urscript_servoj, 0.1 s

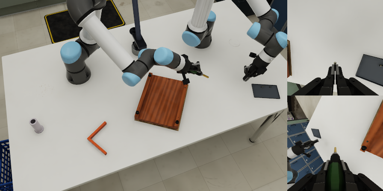R joints 34 18 110 157 53 68, 420 156 207, -2 71 -70, -43 -64 -64, 28. L joints -35 4 125 117 73 -52, 494 470 96, 0 -36 -93, 27 90 -34, 2. Camera 1102 -385 1228, -52 19 -83, 35 94 0
servoj([0.5897, 0.3107, 1.9219, 2.7355, 0.9266, 1.1929]) # right
rq_move(172) # right
servoj([-0.6030, 0.0713, 2.1775, 2.0389, 1.2734, -0.9052]) # left
rq_move(249) # left

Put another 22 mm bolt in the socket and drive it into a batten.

servoj([0.5888, 0.3093, 1.9230, 2.7361, 0.9254, 1.1921]) # right
rq_move(255) # right
servoj([-0.6052, 0.0543, 2.2063, 2.0127, 1.2277, -0.6066]) # left
rq_move(255) # left
